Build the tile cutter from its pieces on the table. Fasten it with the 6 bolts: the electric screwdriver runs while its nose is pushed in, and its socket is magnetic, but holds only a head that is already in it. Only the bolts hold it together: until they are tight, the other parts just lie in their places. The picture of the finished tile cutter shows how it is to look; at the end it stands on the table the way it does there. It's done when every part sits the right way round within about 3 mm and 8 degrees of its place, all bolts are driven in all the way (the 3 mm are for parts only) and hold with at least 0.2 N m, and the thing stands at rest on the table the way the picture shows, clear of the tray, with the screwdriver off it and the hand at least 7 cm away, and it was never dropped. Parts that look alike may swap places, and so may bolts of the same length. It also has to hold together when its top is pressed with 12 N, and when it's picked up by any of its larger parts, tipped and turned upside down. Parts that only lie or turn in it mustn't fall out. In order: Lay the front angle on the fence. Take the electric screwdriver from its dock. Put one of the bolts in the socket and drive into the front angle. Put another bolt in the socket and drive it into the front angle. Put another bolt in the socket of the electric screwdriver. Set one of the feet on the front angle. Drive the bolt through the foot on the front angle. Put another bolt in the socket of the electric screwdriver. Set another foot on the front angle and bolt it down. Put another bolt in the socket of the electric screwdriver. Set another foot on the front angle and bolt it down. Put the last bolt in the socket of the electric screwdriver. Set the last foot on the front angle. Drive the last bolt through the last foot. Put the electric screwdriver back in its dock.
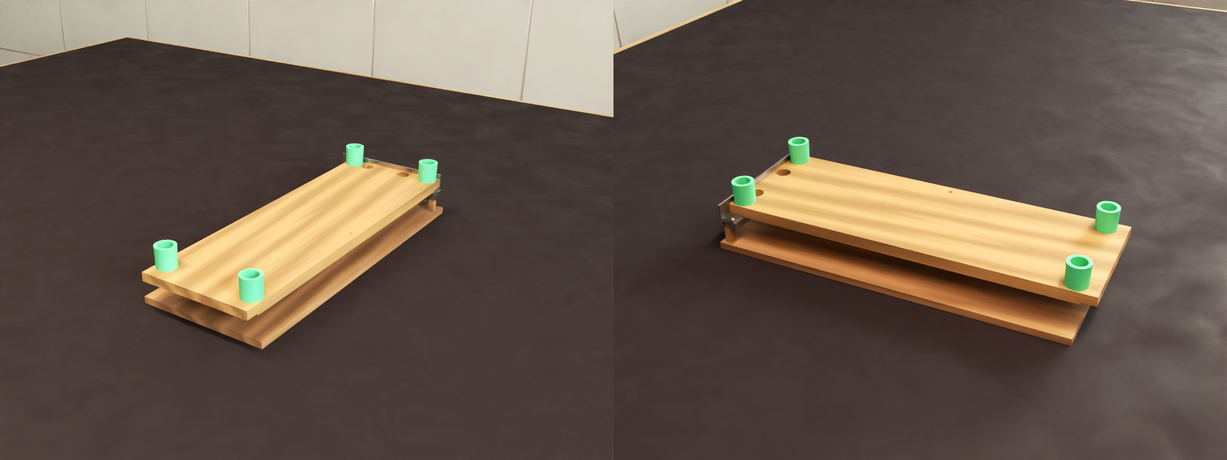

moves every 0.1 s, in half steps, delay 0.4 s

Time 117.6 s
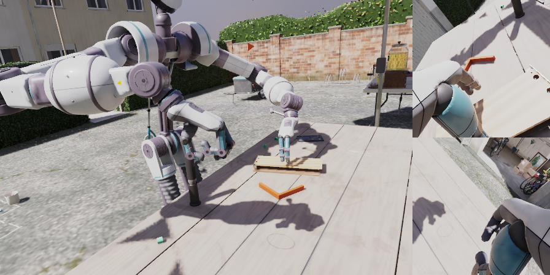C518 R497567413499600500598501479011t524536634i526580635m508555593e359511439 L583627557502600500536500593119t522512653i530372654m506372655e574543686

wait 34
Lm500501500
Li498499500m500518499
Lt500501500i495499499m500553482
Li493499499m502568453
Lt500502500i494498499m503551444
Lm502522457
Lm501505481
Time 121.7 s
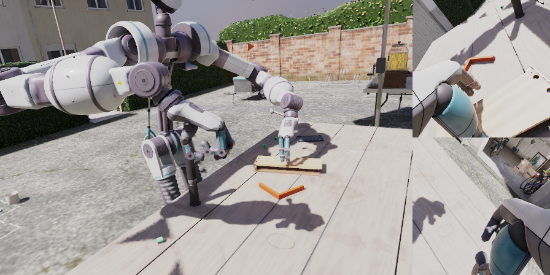C518 R497567413499600500598501479011t524536634i526580635m508555593e359511439 L583627557502600500536500593114t522512652i529372654m506383654e574543686

Lm500501493
hold
Lm500500499
hold
hold
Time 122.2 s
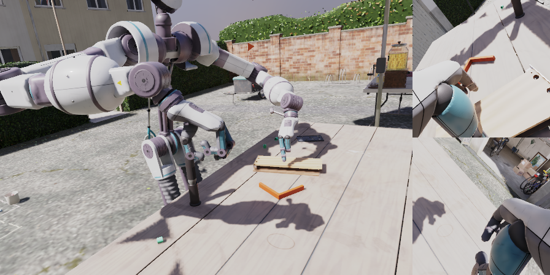C518 R497567413499600500598501479011t524536634i526580635m508555593e359511439 L583627557502600500536500593084t522514652i522372653m508446594e574543686

Rt500497503i500504505m500500503
Rt501487513i500517515m499502520
Rt501473519i500535519m498525547
Rt499461515i506538513m500553554
Rt498466507i508528504m501566540
Rt498478500i507512500m502553516
Rt498491499i503507499m502528502
Rt499495499m501512499
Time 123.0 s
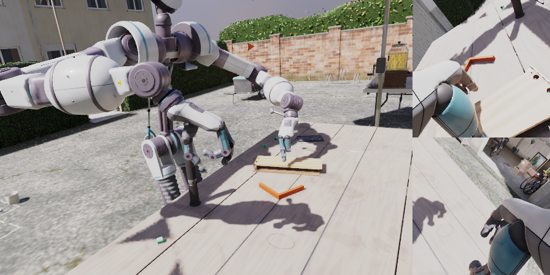C518 R497567413499600500598501479048t525517650i525607654m507564628e359511439 L583627557502600500536500593084t522514652i522372653m508446593e574543686

Rt499497499
hold
hold
hold
hold
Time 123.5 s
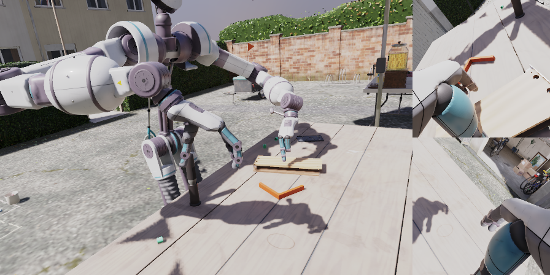C518 R497567413499600500598501479119t522487652i533629654m509629654e359511439 L583627557502600500536500593084t522514652i522372653m508446593e574543686

R498502506500496500500t500501501i500498501m500498500 L502490501500498500500t500497501i500504501
R494506515500490500500 L503472503t500494501i500507501
R490512528499482502500t500505501i500495501m500496500 L521466514500494500500t500490501i500509501
R485518541499474504500t500503501i500498501m500499500 L550480528500486500500t500489500i500508499
R483522547500468506500t500507502i500497501m500497501 L576498541500480500500t499489500i499504498
R482520551500464506500t500510503i500495501m500494501 L586508548500476500500t499490500
R481522553500462506500t500510502 L593512554500474500500t500489500i500503499
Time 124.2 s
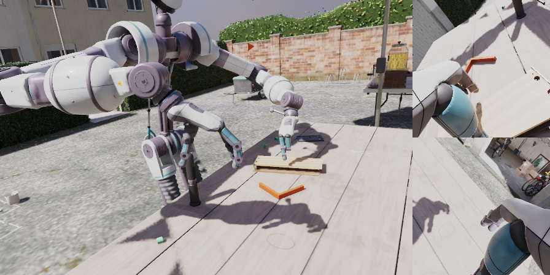C518 R496568414499600500598501482119t521486652i533629654m509629654e359510439 L584624557502600500535500594078t522511653i522379655m508446593e574541687

R479524552500462506500t500511502i500494501m500494500 L593510554500474500500t500490499i500507500e497474520
R480524551501464504500t500506501 L594510557500476500500t501489493i500510496
R483522547501466504500t500506501i500496500m500496500 L594512557500476500500t502489486i501511491
R485518539501472504500t500502500i500498500m500498500 L592514556500474500500t503489482i502510485
R490512528501480504500t500504500i500498500m500497500 L589514555501474498500i503509484
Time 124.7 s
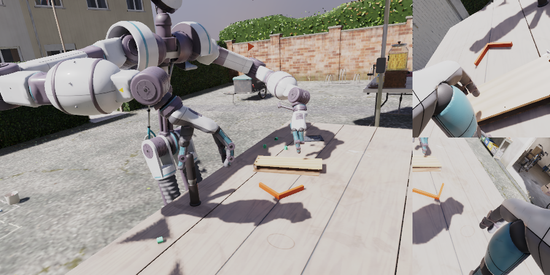C518 R492573427495600498599505512103t522498655i533621656m509622655e357508440 L603623568502600500518500598057t521494653i521388655m508446593e573535693

R493506517501488502500t500504500i500498500 L589512553501474498500t500494493i502509490
Rm500497500 L591510554501474498500t500493497i502509495
Rt500503500i500497500 L591510554501476498500t500490499i502510499
Rt500502499m500498499 L590510551501476498500i501510500e506500491
Rt500502499m500498500 L590510551501474498500
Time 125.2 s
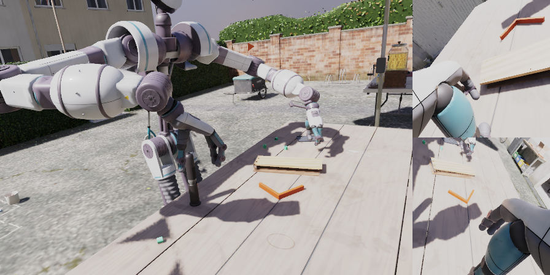C518 R487578438492600496592509539090t522506656i533617656m509618655e357510440 L628626583501600500494500600031t524477636i524406640m508446593e572532696

Rt500502499i500498500m500498500 L592508552501474498500t500495500i500505500
Rt500503499i500497499m500497500 L585512552502476499500t500494500i501504500
Rt500503499i500496499m500496499 L577512546502478499500t500504499i500502499
Rt500504499i500496499m500495499 L565506536501482498500t500501499i501505498m500500498
Rt500506499i500494500m500494500 L547504525501488498500t500498498i501508497m500501496
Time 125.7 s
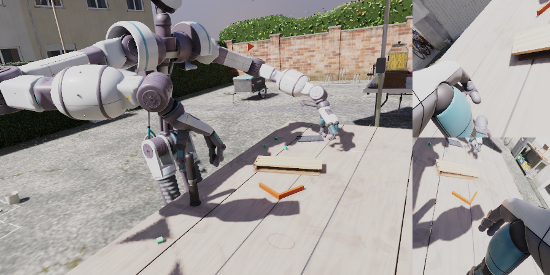C518 R487579439492600496591509541082t522511655i533613656m509614654e357510440 L652629597501600500471500596013t524466633i526420636m508446593e573533695

Rt499491499i501501500m500500501 L527504516501492498500t501493498i502509497
Ri501503499 L511502505t501494498i501506498m500500496
Rm500503500 Lt500494499i500502499m500500496
Lt499500502i498492503m500500503
Lm500501504
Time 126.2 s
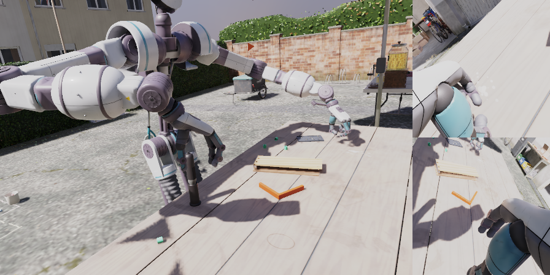C518 R487579439492600496591509541071t522516654i533607655m509608654e357510440 L671631608500600500454500589007t524464632i527427634m508446591e575537689

hold
Lt500501501m500499502 B496503500
Lm500499502 B489509500
B481516500
B474523499
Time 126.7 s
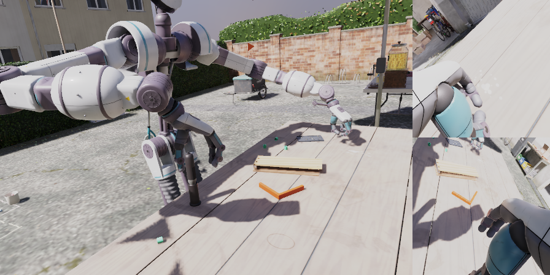C518 R487579439492600496591509541083t521506653i534610654m509610654e357510440 L673631609501600501453500588002t524459632i527426634m508447590e575537689

B468528499
B464532499
B461534500
B461534499
B463532499
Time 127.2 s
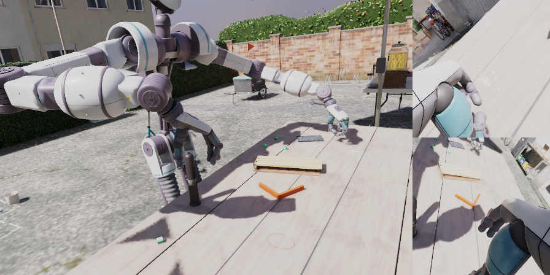C518 R485579448492600497591509540083t521506653i534610654m509610654e355510449 L671631617501600501453499588004t524460633i526424635m508446593e573537698

R500500500 B466530499
B470526500
B476520500
B484513500
B493506500
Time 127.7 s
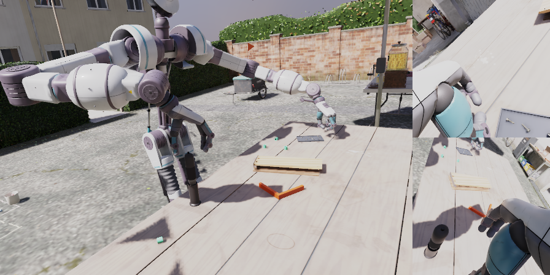C518 R479579475492600496591509540083t521506653i534610654m509610654e349510476 L665631644501600500453500588004t524460633i526424635m508446593e568537724

hold
hold
hold
hold
hold
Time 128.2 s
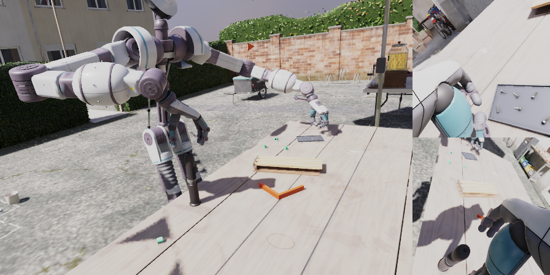C518 R475578490492600495591509540083t521506653i534610654m509610654e346510490 L662631659501600500453501588004t524460633i526424635m508446593e565537739

hold
hold
hold
hold
hold
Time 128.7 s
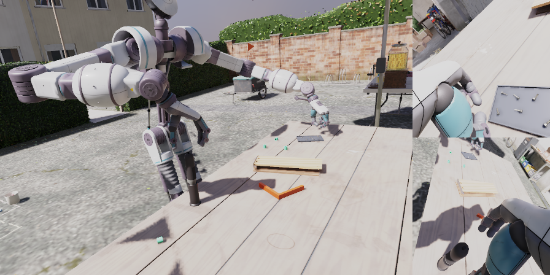C518 R476579489492600496591509540083t521506653i534610654m509610654e347510490 L662631657501600501453500588004t524460633i526424635m508446593e565537738

hold
hold
hold
hold
hold
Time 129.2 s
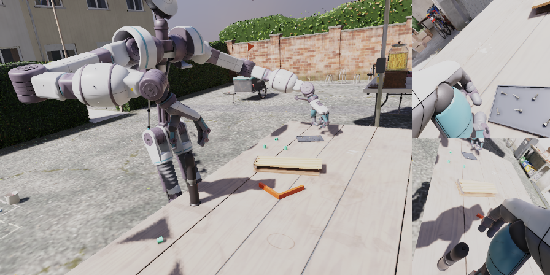C518 R476579489492600496591509540083t521506653i534610654m509610654e346510490 L662631657501600501453500588004t524460633i526424635m508446593e565537738

hold
R498506506
R494520515
R492534521
R491546525
R492556523500502500500
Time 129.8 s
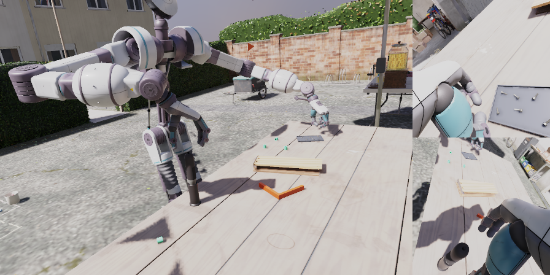C518 R476579489492600496591509540083t521506653i534610654m509610654e346510490 L662631657501600501453500588004t524460633i526424635m508446593e565537738

R496562514
R498566506
R499568502
R500564500t501500500i500499500m500499500
R501556498
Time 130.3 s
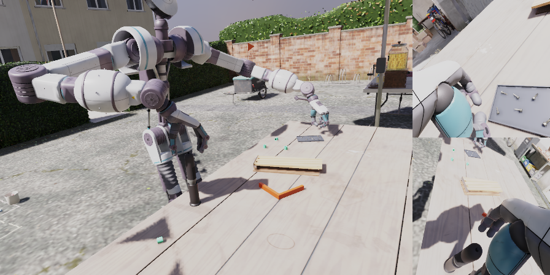C518 R474589494492600496591509540083t521506653i534610654m509610654e345511491 L662631657501600501453500588004t524460633i526424635m508446593e565537738

R501548498t500504500i500496500m500497500
R499540502t500503500i500497500m500499500
R499534502t500507500i500496501m500497500
R502528501t501512500i499494501m500494500
R502522501t501515499i499492500m500492499
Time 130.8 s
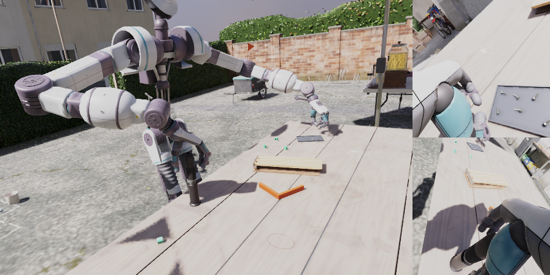C518 R474606495492600496591509539083t521506653i534610654m509610654e347522493 L662631657501600501453500588004t524460633i526424635m508446593e565537738

Rt500513499i499492499m500492499
Rt499494500i501501500m500501500
Ri501504500m500503501
hold
Rt500501500i500499500m500499500
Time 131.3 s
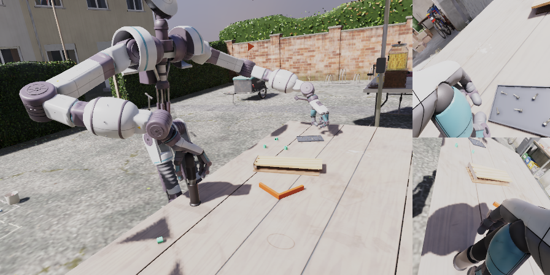C518 R474615495492600496591509539063t522518653i533602655m509603654e348528494 L662631657501600501453500588004t524460633i526424635m508446593e565537738

Rt500505500i500495500m500495500
hold
Rt500502500i500499500m500499500
R500502500t501510499i500496499m500496499
R500506500t501517497i499492499m500493498
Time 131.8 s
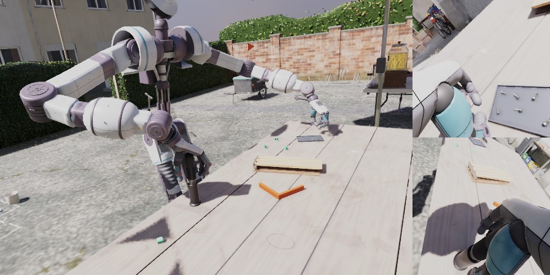C518 R474615495492600496591509539069t521514653i534603655m509603655e348528494 L662631657501600501453500588004t524460633i526424635m508446593e565537738

R500508500t501518497i499491499m500491498
R500506500t501521496i499488499m500489498
R500506500t501518496i499489498m500489498
R500508500t499488502i501503501m500502502
R501508502t499484503i501508502m500506503
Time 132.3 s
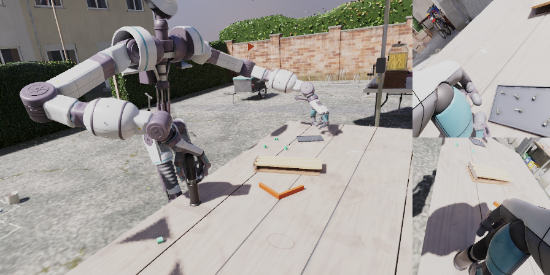C518 R474616495492600496591509539049t522526652i534595654m509596654e348528494 L662631657501600501453500588004t524460633i526424635m508446593e565537738

R503510503t499482503i501509502m500508503
Rt499493501i500503501m500503501
R498506499t500501500
R498508499t500507499i500497499m500498499
hold
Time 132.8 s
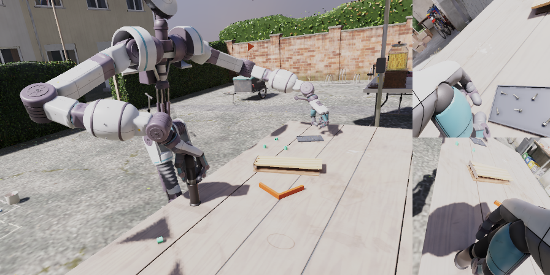C518 R474617495492600496591509539041t522528653i533590654m509590654e348529494 L662631658501600501453500588004t524460633i526424635m508446593e565537738

R498508499t501511499i500495499m500495499
R499510498t501518497i499492499m500492498
Rt502524494i499489498m500489497
Rt499495501i500501501m500501501
Rt499494501i501503501m500503502
